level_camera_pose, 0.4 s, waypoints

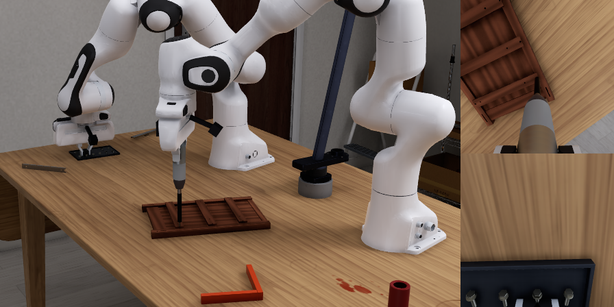R -475 758 2345, 0 100 0, -88 0 -47, 2. L -117 555 1716, 2 100 0, -19 0 -98, 32. Camera 774, 0 31 95, 100 -2 0
R381690836500600500412500453002 L471639679502600500481500402032

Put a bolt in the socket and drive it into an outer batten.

R381690836500600500412500453000 L471639679502600500481500402000
